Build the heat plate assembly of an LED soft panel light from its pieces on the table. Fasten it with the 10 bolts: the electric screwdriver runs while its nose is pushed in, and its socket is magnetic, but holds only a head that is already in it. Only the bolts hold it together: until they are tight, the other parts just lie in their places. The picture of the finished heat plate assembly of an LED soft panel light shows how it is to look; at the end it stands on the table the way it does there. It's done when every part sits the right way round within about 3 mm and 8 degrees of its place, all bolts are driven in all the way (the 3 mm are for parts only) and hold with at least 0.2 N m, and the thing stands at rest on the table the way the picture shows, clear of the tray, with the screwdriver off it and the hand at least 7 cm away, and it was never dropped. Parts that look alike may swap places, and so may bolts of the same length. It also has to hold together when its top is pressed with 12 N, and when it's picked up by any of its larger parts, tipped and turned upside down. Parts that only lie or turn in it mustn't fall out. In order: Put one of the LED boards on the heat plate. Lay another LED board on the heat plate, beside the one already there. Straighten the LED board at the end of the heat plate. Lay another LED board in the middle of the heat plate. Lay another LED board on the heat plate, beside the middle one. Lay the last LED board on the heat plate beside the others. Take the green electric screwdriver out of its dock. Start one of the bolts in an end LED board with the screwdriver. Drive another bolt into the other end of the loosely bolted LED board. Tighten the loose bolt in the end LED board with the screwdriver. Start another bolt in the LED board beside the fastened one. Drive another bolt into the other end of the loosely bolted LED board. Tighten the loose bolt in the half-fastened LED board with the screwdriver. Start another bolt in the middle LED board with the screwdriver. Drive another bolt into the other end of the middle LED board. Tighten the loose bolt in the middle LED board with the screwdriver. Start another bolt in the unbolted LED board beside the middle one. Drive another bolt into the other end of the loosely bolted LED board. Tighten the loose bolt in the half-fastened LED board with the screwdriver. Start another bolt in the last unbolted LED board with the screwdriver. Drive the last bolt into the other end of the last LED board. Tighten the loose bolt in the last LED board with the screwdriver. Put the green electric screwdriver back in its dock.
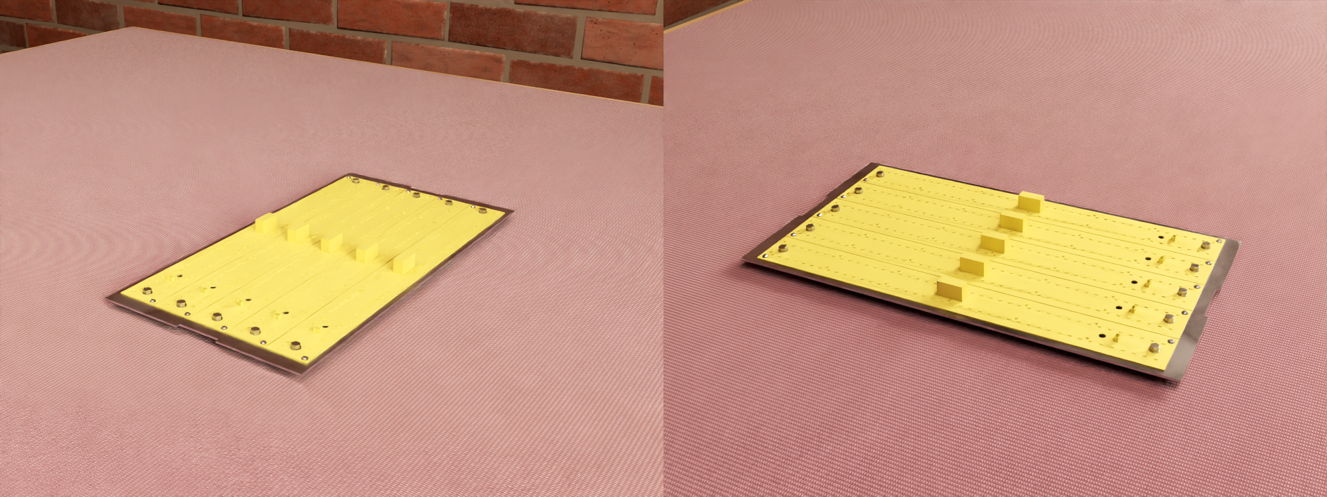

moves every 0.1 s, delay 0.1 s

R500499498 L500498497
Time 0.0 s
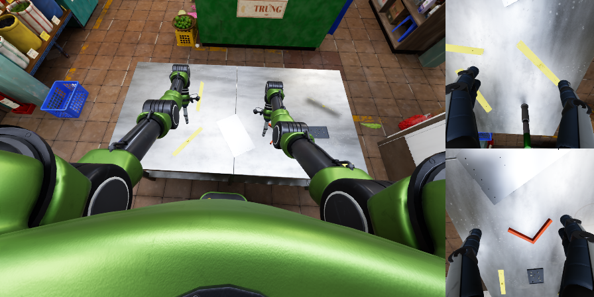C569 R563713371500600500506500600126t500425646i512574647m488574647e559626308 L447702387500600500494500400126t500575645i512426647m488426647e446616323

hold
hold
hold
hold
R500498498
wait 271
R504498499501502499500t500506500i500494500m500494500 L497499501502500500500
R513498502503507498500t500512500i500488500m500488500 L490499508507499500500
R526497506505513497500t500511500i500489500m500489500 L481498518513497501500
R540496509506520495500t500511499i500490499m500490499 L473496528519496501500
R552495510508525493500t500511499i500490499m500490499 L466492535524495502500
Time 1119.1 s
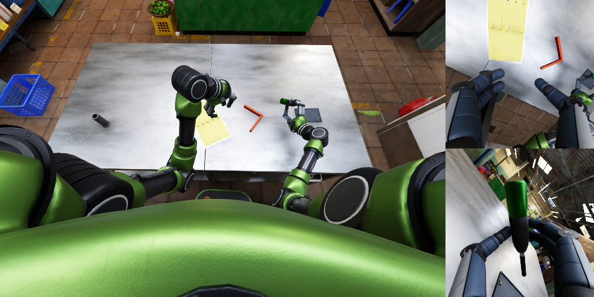C569 R589673376481492598550413502023t500480644i512520646m488520646e561655250 L498634341507598518588485545050t500534645i512467647m488467647e458651276

R497513488498488480500
R499512488498488480500
R501512488498488480500
R503511488498487479500
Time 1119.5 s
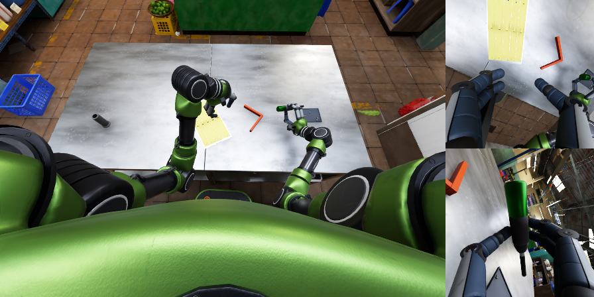C569 R588679372465501594523403510023t500480644i512520646m488520646e562655251 L498634341507598518588485545050t500534645i512467647m488467647e457651276

R503511488497487479500
R505511487497487480500
R506512487497487481500
R508511487497486481500
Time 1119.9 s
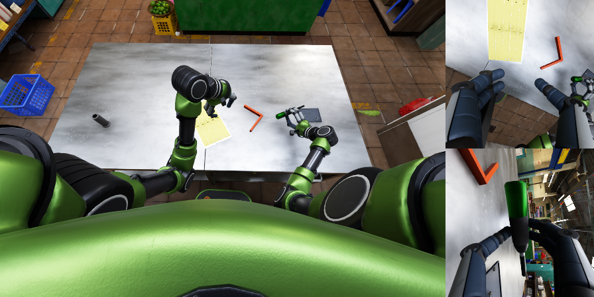C569 R589683368453514587498401514023t500480644i512520646m488520646e563655252 L498634341507598518588485545050t500534645i512467647m488467647e457651276

R510511487496486481500
R511509488496486481500
R511508488495485481500
R512507489495485481500
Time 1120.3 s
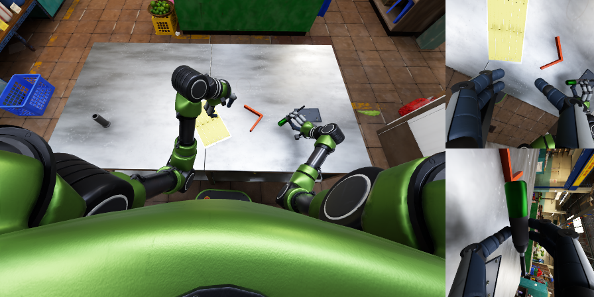C569 R592688364443529577473405516023t500480644i512520646m488520646e566654255 L498634341507598518588485545050t500534645i512467647m488467647e457651276

R513507488494485482500
R514507488494485482500
R514505488494485482500
R515504488494485482500
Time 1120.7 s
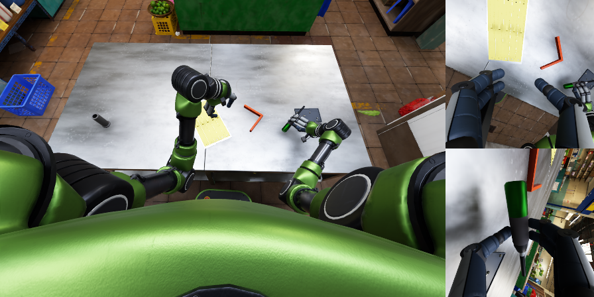C569 R597691360439546564451414515023t500480644i512520646m488520646e569653258 L498634341507598518588485545050t500534645i512467647m488467647e457651276

R516503489493485483500
R517501490492485483500
R517500491492485483500
R516499492491485483500
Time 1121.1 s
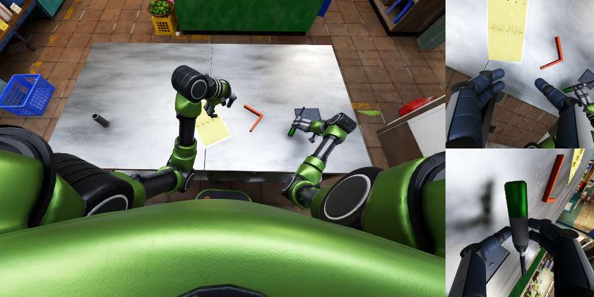C569 R603693356440564548432427511023t500480644i512520646m488520646e571652262 L498634341507598518588485545050t500534645i512467647m488467647e457651276

R516498493491485484500
R516496494490485484500
R516495495490485484500
R516494496490485484500
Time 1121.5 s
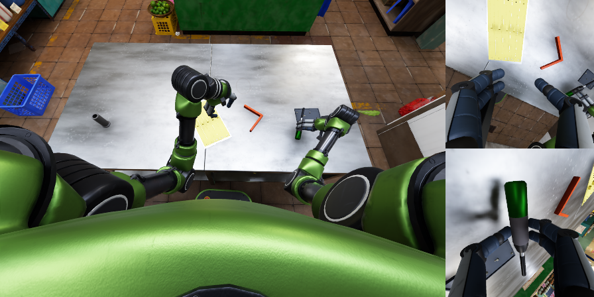C569 R608693353445577532420441505023t500480644i512520646m488520646e574650267 L498634341507598518588485545050t500534645i512467647m488467647e457651275

R516494497489485485500
R516492498488485485500
R515492499487485485500
R514491500487486485500
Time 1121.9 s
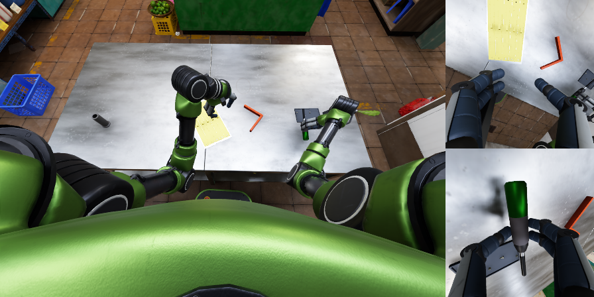C569 R614692352456589513410456497023t500480644i512520646m488520646e576648273 L498634341507598518588485545050t500534645i512467647m488467647e457651275

R512491500487486486500
R510489501486487486500
R509489502485487486500
R508489504485487486500
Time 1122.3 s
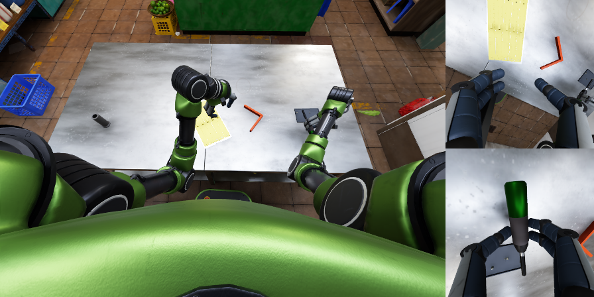C570 R620689352474596489405472486023t500480644i512520646m488520646e577645279 L498634341507598518588485545050t500534645i512467647m488467647e457651275

R507490506485487487500
R506490507484488487500
R504490508485490488500
R502492508486491489500
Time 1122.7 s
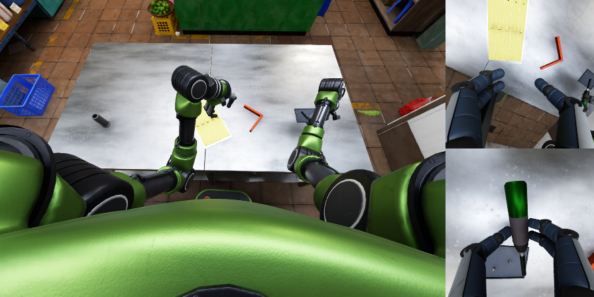C570 R623686353492595469404483475023t500480644i512520646m488520646e576641287 L498634341507598518588485545050t500534645i512467647m488467647e457651275

R501494508487492490500
R501499506490494493500
R500506504494496495500
R500509502
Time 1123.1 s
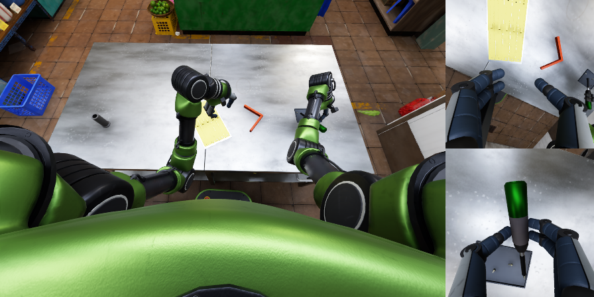C570 R624685356505589455406489469023t500480644i512520646m488520646e575638293 L498634341507598518588485545050t500534645i512467647m488467647e457651275

R499507500
hold
hold
R499499499
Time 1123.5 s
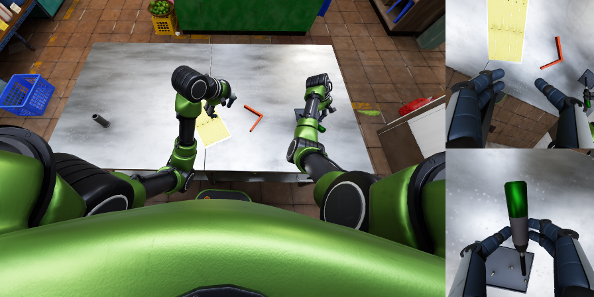C570 R624688356507589454406490468023t500480644i512520646m488520646e574637294 L498634341507598518588485545050t500534645i512467647m488467647e457651275

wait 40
R497500503
R495503507
R493505511501500501500
R493505514
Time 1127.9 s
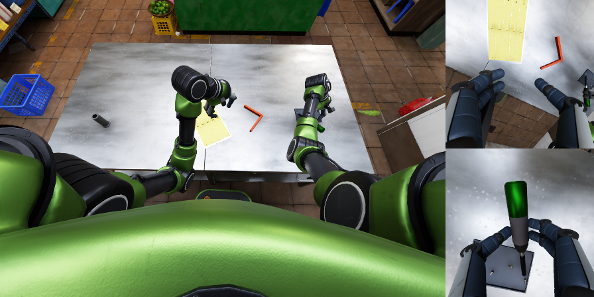C570 R623689358506589454406490468023t500480644i512520646m488520646e574636295 L498634341507598518588485545050t500534645i512467647m488467647e457651275

R495503514
R496501513
R496499511
R494498508
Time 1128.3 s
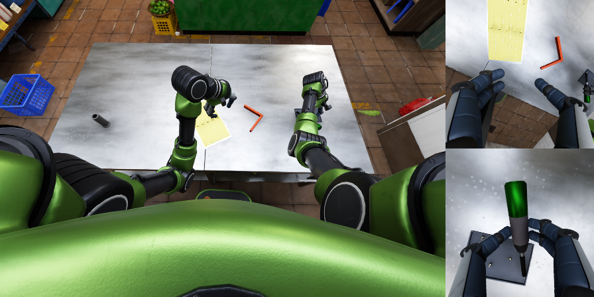C570 R622691363506589455406490468023t500480644i512520646m488520646e575633299 L498634341507598518588485545050t500534645i512467647m488467647e457651275

R495498506
R496498504
hold
R498498502
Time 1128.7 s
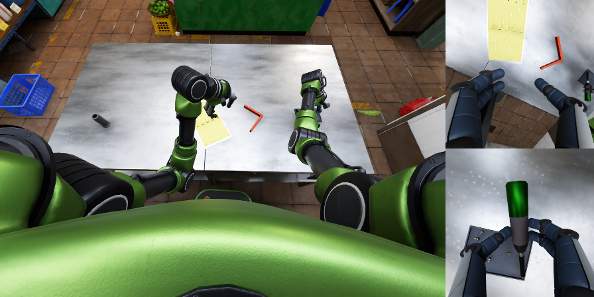C570 R621691365506589455406490468023t500480644i512520646m488520645e575631302 L498634341507598518588485545050t500534645i512467647m488467647e457651275

hold
hold
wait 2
Rm500485495
hold
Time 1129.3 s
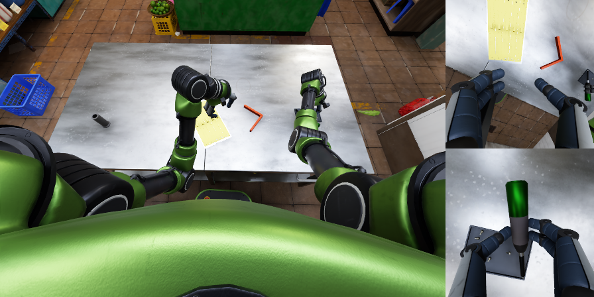C569 R621691365506589455406490468023t500480644i512520646m488520645e575631303 L498634341507598518588485545050t500534645i512467647m488467647e457651275

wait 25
R499499500500499500500
R499499501
R499499501500498500500
R498499502
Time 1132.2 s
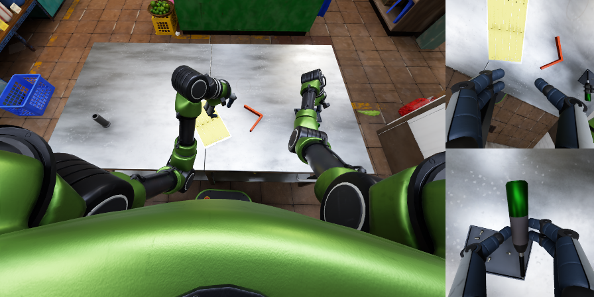C569 R621691365506589455406490468023t500480644i512520646m488520645e575631303 L498634341507598518588485545050t500534645i512467647m488467647e457651275

R497500503501498500500
R497501503502499500500
R497502502503499501500
R498503501504500501500
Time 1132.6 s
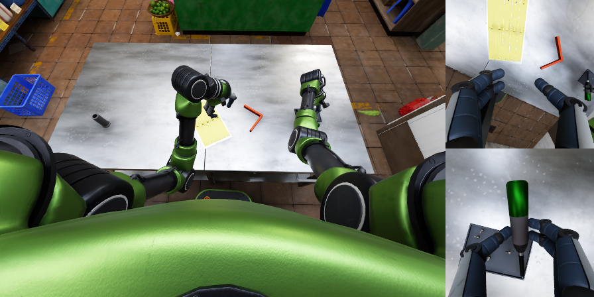C569 R621691366507589455406490467023t500480644i512521646m488520646e575631303 L498634341507598518588485545050t500534645i512467647m488467647e457651276

R498503500504500502500
R498503499504500502500
R498503499504499502500
R498503500505499502500
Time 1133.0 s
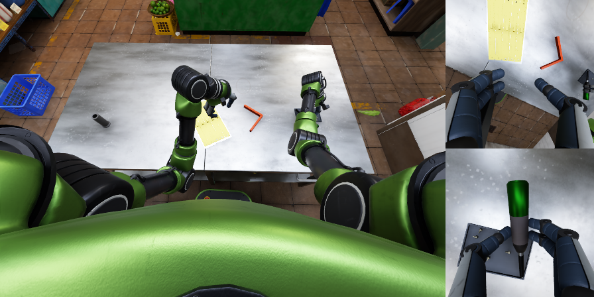C569 R621693366505591459406490467023t500480644i512521646m488519646e575632301 L498634341507598518588485545050t500534645i512467647m488467647e457651276

R498502500505499502500
R499502499505500502500
R499502499504500502500
R499502499504499502500
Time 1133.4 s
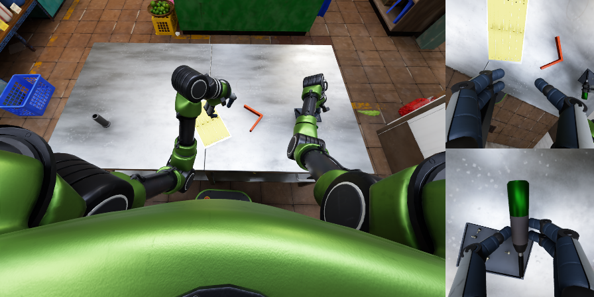C569 R621694365503593464406490466023t500480644i512521646m488519646e574635298 L498634341507598518588485545050t500534645i512467647m488467647e457651276

R499502499504499502500
R499501499
R499499498501500500500
R500496497499500499500
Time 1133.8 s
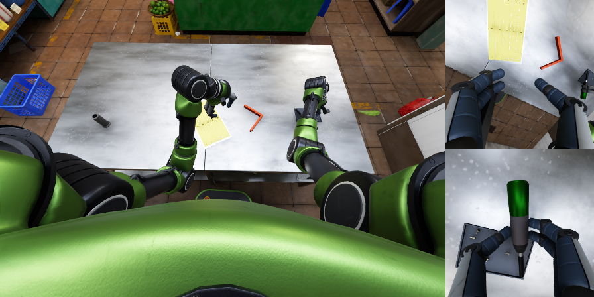C569 R621695365501595467407489466023t500480644i512521646m488519646e574637295 L498634341507598518588485545050t500534645i512467647m488467647e457651276

R500493497497500499500
R500490496495500498500
R501487494494500498500
R501485493493500497500
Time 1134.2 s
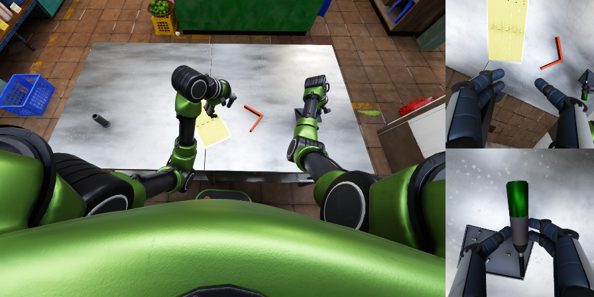C570 R621694364502594465406490466023t500480644i512521646m488520646e575636295 L498634341507598518588485545050t500534645i512467647m488467647e457651275

R501484493492500497500
R500484493492500497500
R501488493
R501491494
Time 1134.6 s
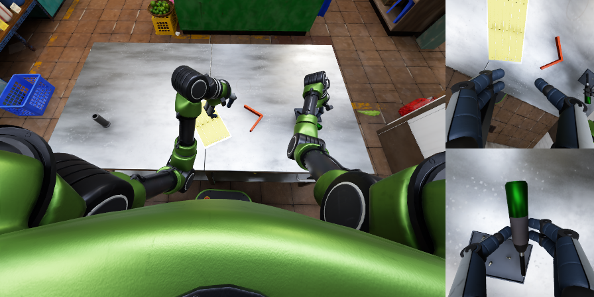C570 R622688361506590456406490467023t500480644i512520646m488520646e574635298 L498634341507598518588485545050t500534645i512467647m488467647e457651275

R501495495
hold
hold
R499498499
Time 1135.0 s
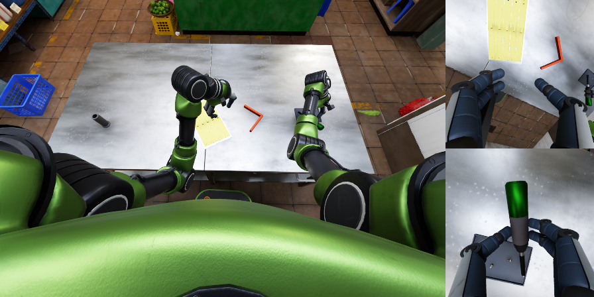C570 R622687360506589455406490467023t500480644i512520646m488520646e574635297 L498634341507598518588485545050t500534645i512467647m488467647e457651275

hold
hold
hold
hold
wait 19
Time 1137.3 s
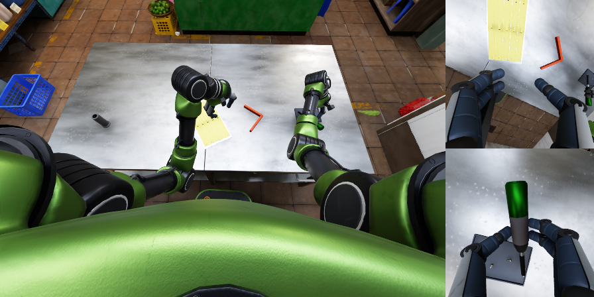C570 R622687360506589455406490467023t500480644i512520646m488520646e574635297 L498634341507598518588485545050t500534645i512467647m488467647e457651275

hold
hold
hold
hold
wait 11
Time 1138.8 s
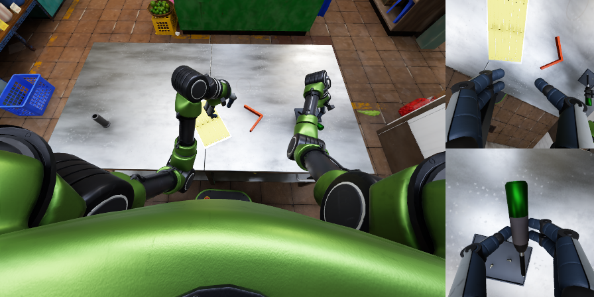C570 R622687360506589455406490467023t500480644i512520646m488520646e574635297 L498634341507598518588485545050t500534645i512467647m488467647e457651275

hold
hold
hold
hold
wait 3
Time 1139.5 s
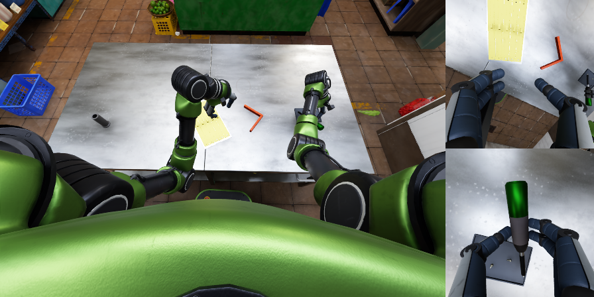C570 R622687360506589455406490467023t500480644i512520646m488520646e574635297 L498634341507598518588485545050t500534645i512467647m488467647e457651275

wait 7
Rm500484494
hold
hold
hold
hold
hold
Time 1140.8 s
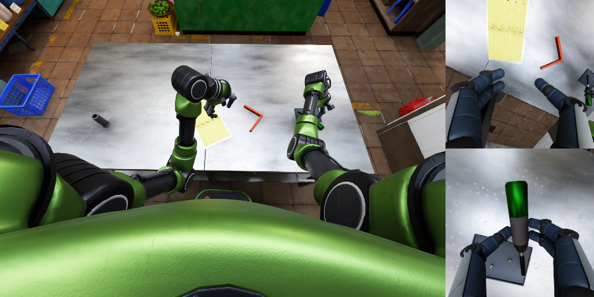C570 R622687360506589455406490467023t500480644i512520646m488520646e574635297 L498634341507598518588485545050t500534645i512467647m488467647e457651275

hold
hold
hold
hold
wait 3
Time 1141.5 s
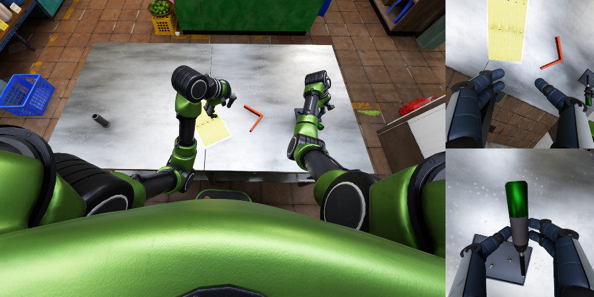C570 R622687360506589455406490467023t500480644i512520646m488520646e574635297 L498634341507598518588485545050t500534645i512467647m488467647e457651275

hold
hold
hold
hold
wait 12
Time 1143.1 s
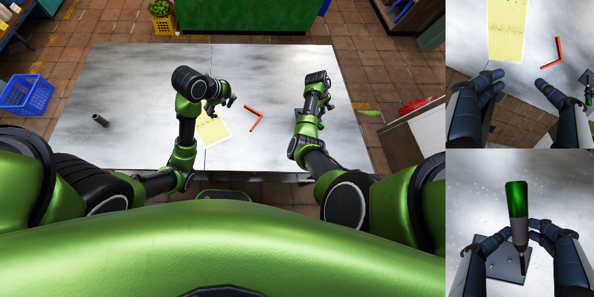C570 R622687360506589455406490467023t500480644i512520646m488520646e574635297 L498634341507598518588485545050t500534645i512467647m488467647e457651275

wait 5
Rt500517494
hold
hold
Rt500518493
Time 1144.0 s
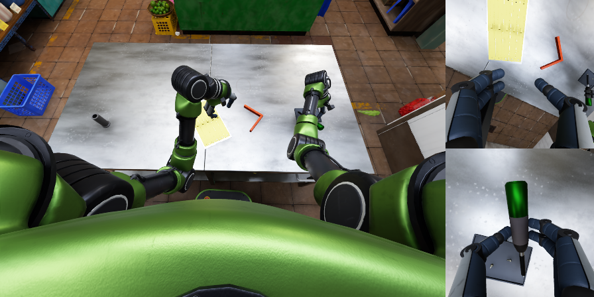C570 R622687360506589455406490467023t500480644i512520646m488520646e574635297 L498634341507598518588485545050t500534645i512467647m488467647e457651275

hold
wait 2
R499496499 L498499501
R496490500501501501500 L493500509500497500500
R490485502504501502500 L487501519500495500500
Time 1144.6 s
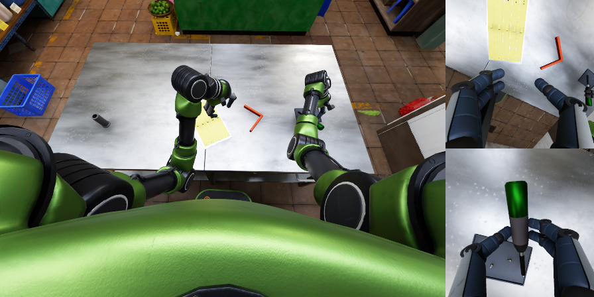C570 R622687360506589455406490467023t500480644i512520646m488520646e574635297 L498634341507598518588485545050t500534645i512467647m488467647e457651275

R478490505508502506500 L478501531499492500500
R467499509512502510500 L472501540499490499500
R457507512515503514500 L467499547499487499500
R451509515516504517500 L465498552500486499500
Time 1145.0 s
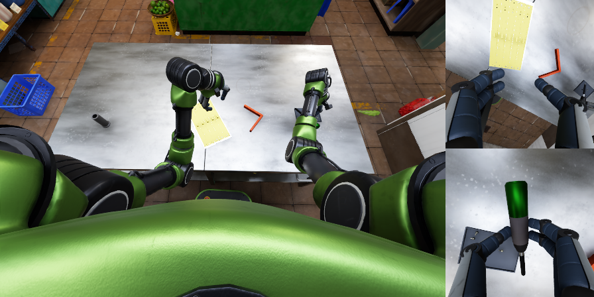C570 R615685362498593464406486468023t500480644i512520646m488520646e573637295 L491635352506598517583486553050t500534645i512467647m488467647e456649280

R447509514515506518500 L465498554500486500500
R446507514514507519500 L465499555500486500500
R446504513513507519500 L465499554500486500500
R446502512513508519500 L466498552500486500500
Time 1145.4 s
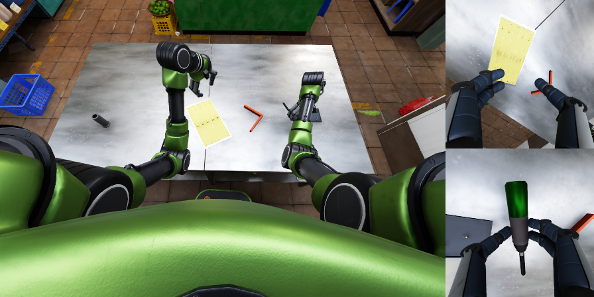C570 R599688367479596479408474470023t500480644i512520646m488520646e570640291 L481634368504599517575486565050t500534645i512467647m488467647e454645290

R445502511512508520500 L467497550500487500500
R445501510511509521500 L469496548500487500500
R444499510509510521500 L472497544500489500500
R443497509508510521500 L477498538500490500500
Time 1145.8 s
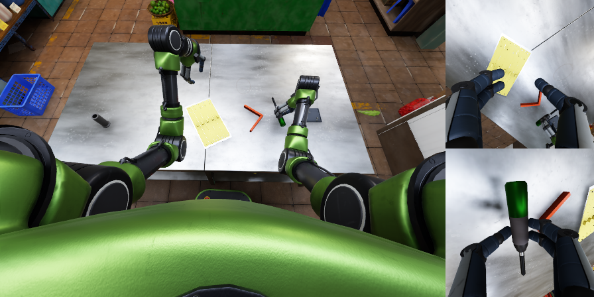C570 R578689372454589497414455474023t500480644i512520646m488520646e567643286 L468634388501599516562487577050t500534645i512467647m488467647e451639300

R442495509506510521500 L481498531501492500500
R443493508505511522500 L486499523501494500500
R443492508504511522500 L491499514501496500500
R443491508503511522500
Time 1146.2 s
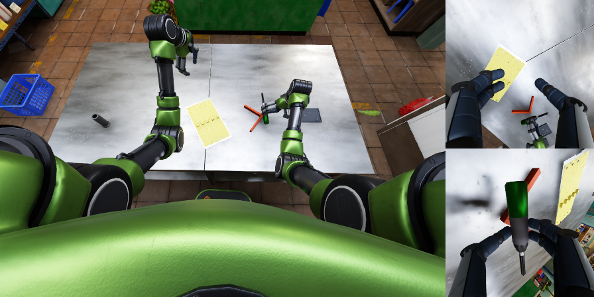C570 R558688376434575510425437480023t500480644i512520646m488520646e564646282 L462634399500599515555487583050t500534645i512467647m488467647e449634307

R443490508502511522500
R444489507500512522500
R447488505499512522500
R450487503498512522500
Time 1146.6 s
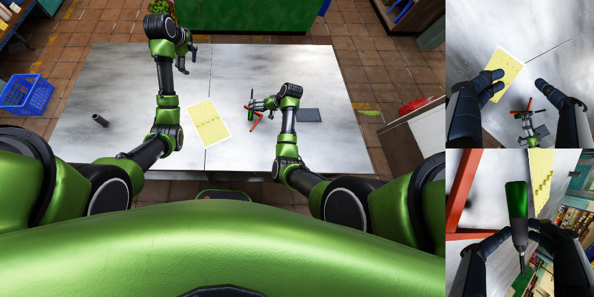C570 R541685378421558520439422487023t500479644i512520646m488520646e561647280 L461634400500599516554487583050t500534645i512467647m488467647e448634308

R453487502497511522500
R455487504496511522500
R455486505495511522500
R456486504494511521500
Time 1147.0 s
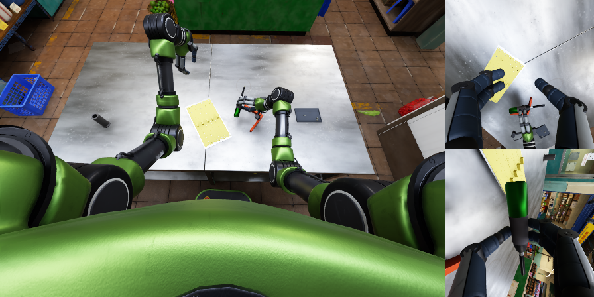C570 R522680380412535531462407498023t500479644i512520646m488520646e559649277 L462634400500599516554487583050t500534645i512467647m488467647e449634308

R458484504492511521500
R460483505492510520500
R462483505491510520500
R463484504490510520500
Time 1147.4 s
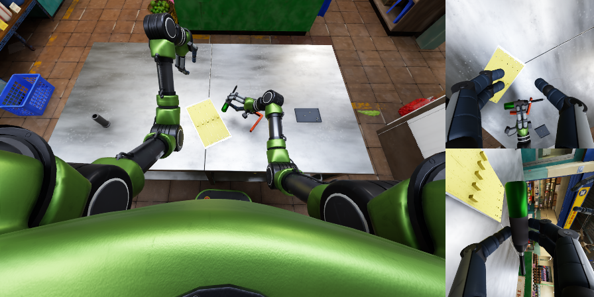C570 R507675383410517540486402510023t500479644i512520646m488520646e556649275 L462634400500599516554487583050t500534645i512467647m488467647e449634308

R464486503489510520500
R465487502489509519500
R467487504489508519500
R469487505488508519500
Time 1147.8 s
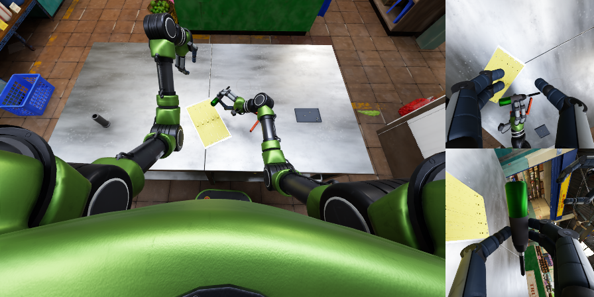C570 R495670384413502549511403523023t500479644i512520646m488519646e553649275 L462634400500599516554487583050t500534645i512467647m488467647e449634308

R472487506487508519500
R475487505486508518500
R476489505486507517500
R477490505485507517500
